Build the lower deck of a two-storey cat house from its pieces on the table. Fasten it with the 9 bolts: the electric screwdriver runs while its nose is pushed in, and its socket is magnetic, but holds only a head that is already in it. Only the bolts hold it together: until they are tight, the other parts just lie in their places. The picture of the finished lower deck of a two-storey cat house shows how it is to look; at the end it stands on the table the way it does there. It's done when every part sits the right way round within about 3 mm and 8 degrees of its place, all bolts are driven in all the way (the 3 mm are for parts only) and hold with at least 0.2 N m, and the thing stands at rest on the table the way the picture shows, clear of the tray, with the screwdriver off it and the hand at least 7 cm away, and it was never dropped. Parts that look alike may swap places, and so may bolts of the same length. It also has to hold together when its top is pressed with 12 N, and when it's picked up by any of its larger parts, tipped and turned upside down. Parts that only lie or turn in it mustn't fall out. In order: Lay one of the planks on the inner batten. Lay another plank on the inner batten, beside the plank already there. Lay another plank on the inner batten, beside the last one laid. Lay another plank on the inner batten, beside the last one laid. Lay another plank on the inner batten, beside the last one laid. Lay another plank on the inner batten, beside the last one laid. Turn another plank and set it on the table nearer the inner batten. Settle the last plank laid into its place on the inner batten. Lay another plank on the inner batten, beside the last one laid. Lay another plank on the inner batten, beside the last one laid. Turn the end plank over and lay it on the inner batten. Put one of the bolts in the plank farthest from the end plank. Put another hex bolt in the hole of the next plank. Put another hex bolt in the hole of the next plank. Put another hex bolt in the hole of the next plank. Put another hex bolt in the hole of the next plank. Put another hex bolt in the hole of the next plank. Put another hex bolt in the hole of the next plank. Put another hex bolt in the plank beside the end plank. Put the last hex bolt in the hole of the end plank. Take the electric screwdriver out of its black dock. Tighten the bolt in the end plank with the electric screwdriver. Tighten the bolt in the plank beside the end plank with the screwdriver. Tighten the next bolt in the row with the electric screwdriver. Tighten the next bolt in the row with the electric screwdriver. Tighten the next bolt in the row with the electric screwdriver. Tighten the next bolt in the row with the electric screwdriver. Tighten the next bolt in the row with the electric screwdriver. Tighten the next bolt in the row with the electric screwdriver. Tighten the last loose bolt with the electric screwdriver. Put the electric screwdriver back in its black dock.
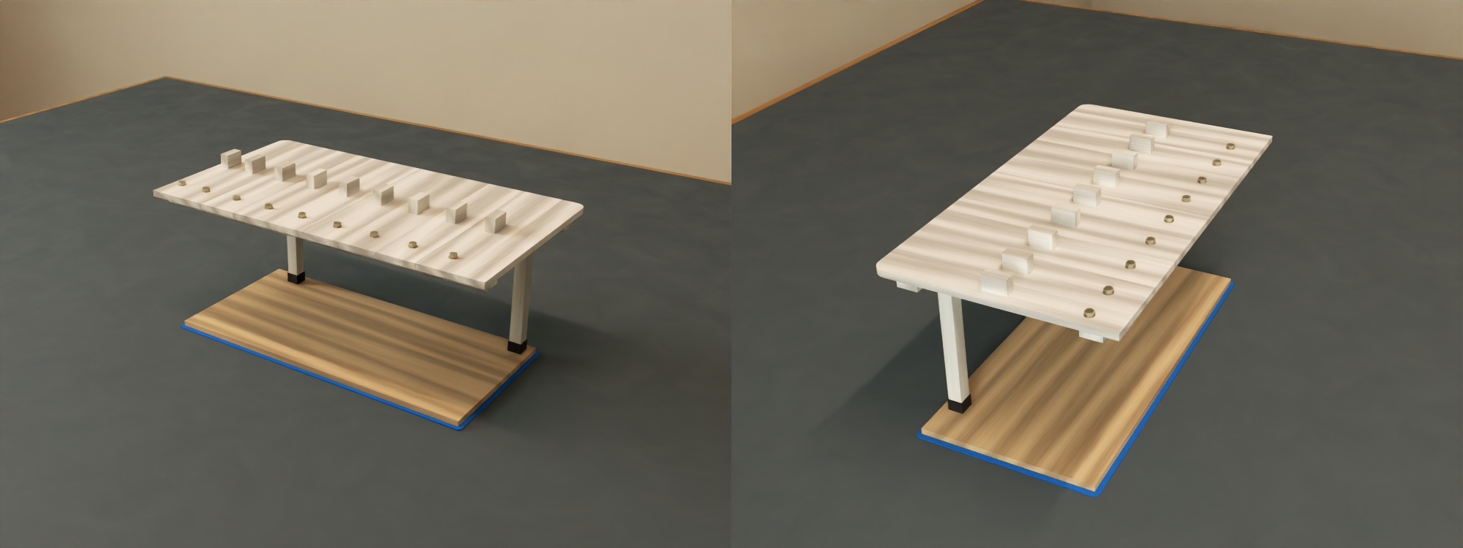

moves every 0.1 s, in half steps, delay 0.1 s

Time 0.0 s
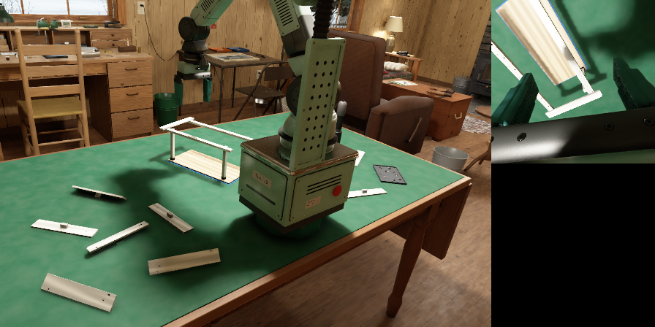C525 R461594557500600500421500438094e512482521

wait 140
R499504493500500500460
R499510481500500500460
R497520464500500500460
R494530444500500500460
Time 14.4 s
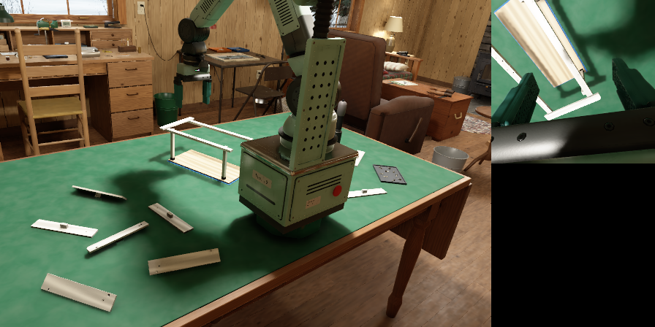C525 R461595554500600500421500438084e512482520

R492540427500498500465
R489550412500496500500
R490552410500494500500
R493552405500492500500
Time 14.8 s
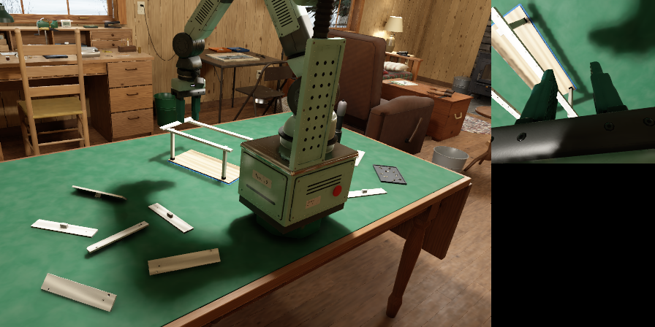C525 R459605537500600500423500437042e508483516

R492552402499492502500
R490552406499494502500
R490552406500494500500
R490554406500492500500
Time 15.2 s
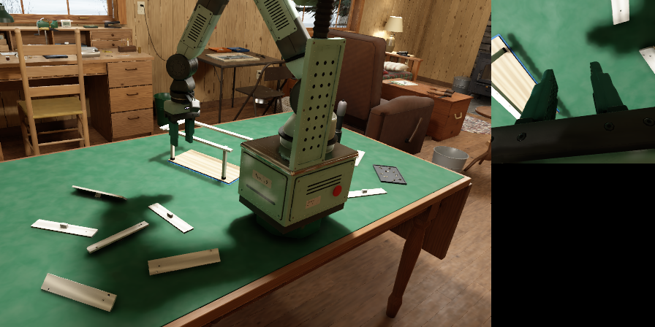C525 R457616517500600500426500433042e499486510

R491556408500492500500
R492558411500492500500
R492564411497494501500
R493568416497496501500
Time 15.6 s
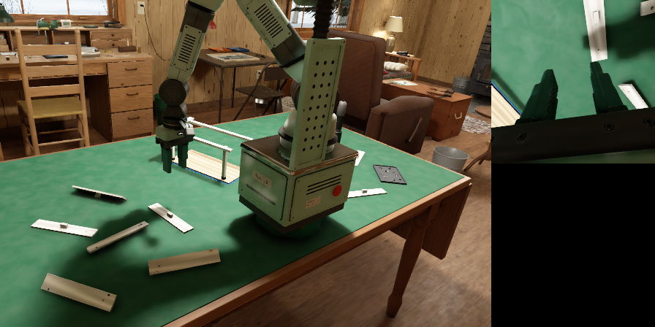C525 R455629497500600501430500428042e488493498

R497566435500496500500
R501562457
R501552478
R500536491
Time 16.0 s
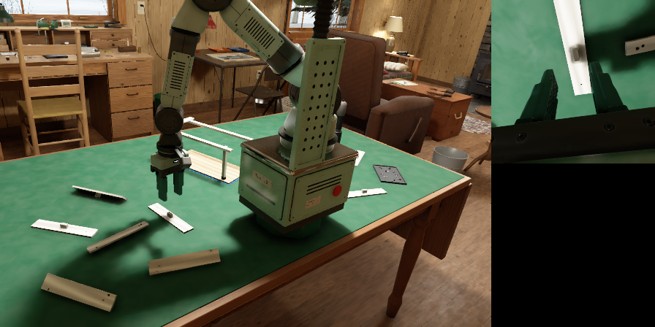C525 R455643484500600500432500427042e478504487

R500520496
hold
hold
R499500502
hold
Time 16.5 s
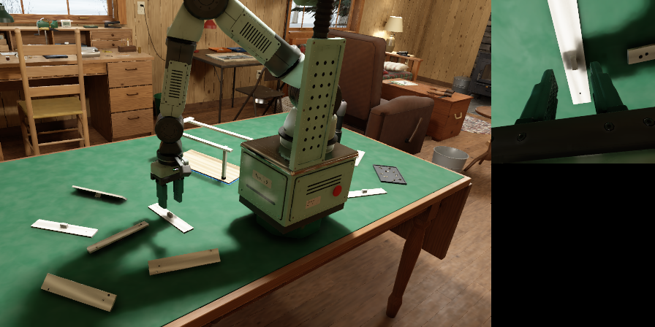C525 R455646483500600500432500427042e475509486

hold
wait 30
R500502500500500500480
R498514499
R498528499
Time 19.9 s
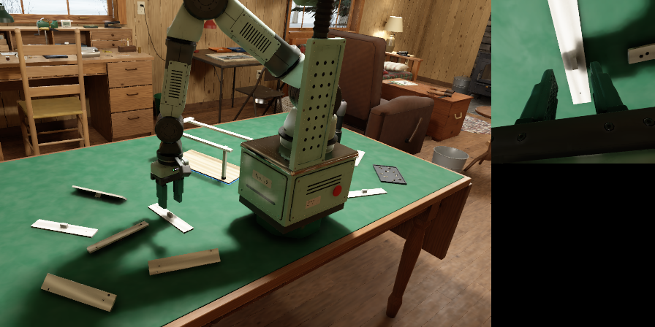C525 R455647484500600500432500427035e475509486

R499538497
R499540497
R500532500
R502520501
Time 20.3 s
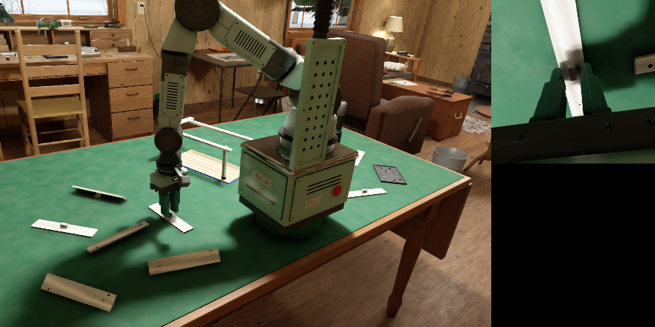C525 R455655483500600500432500427022e470515485

R500508500
hold
R500500500
R500500500500500500478
hold
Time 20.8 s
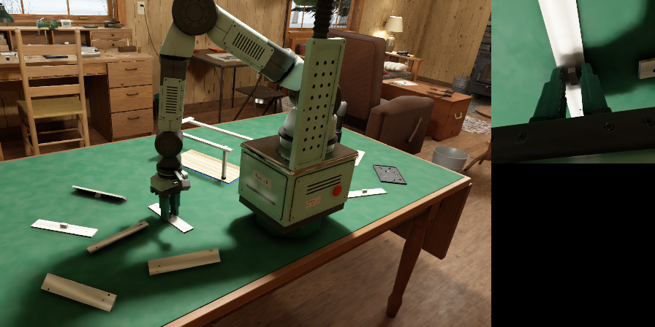C525 R455657483500600500432500427022e469518485

hold
hold
hold
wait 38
R502490501
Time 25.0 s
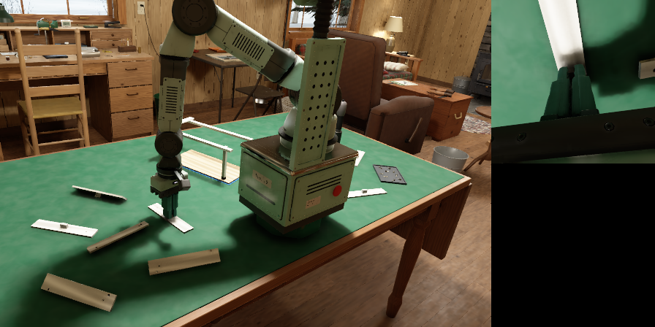C525 R455657483500600500432500427007e469518485

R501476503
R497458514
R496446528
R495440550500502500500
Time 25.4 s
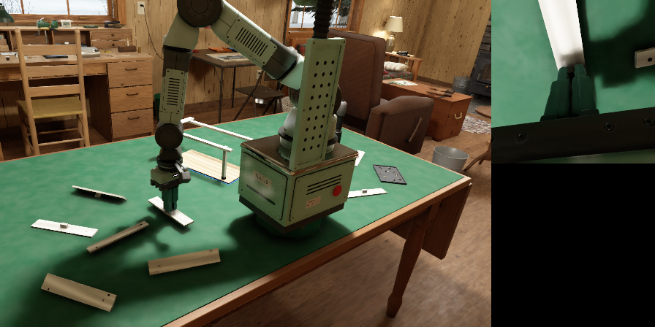C525 R454650485500600500432500427007e472513487

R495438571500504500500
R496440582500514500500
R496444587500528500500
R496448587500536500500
